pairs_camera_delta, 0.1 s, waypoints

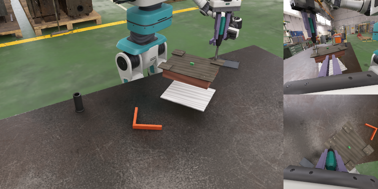R 372 -279 1187, 1 84 53, -99 10 -13, 27. L 394 -288 1372, -69 53 -49, -72 -41 56, 13. Base. Camera 802, 0 -81 -59

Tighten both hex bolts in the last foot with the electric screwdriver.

R: position x=-1 y=+2 z=+1 rotation rx=+0.0 ry=-0.1 rz=+0.2 grip=-27 | L: position x=+0 y=+0 z=+0 rotation rx=+0.1 ry=+0.0 rz=+0.1 | base forward=+0 left=+0 turn_left=+0.0
